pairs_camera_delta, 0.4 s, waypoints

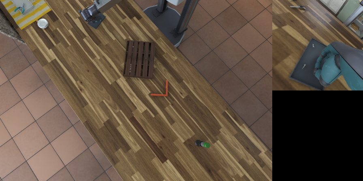R -361 -614 1588, -21 24 95, 62 -72 32, 0, tips 17 43 103, 20 54 102, 7 34 76, -8 30 69, -17 31 61. Base. Camera 1434, -2 -21 -98

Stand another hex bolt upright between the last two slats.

position x=+31 y=+22 z=-17 rotation rx=-1.0 ry=-2.1 rz=-11.7 thumb thumb_x=+0 thumb_y=+1 thumb_z=+0 index index_x=+0 index_y=-1 index_z=-1 middle middle_x=+0 middle_y=+0 middle_z=+1 ring ring_x=-1 ring_y=+0 ring_z=-2 little little_x=+1 little_y=+0 little_z=+1
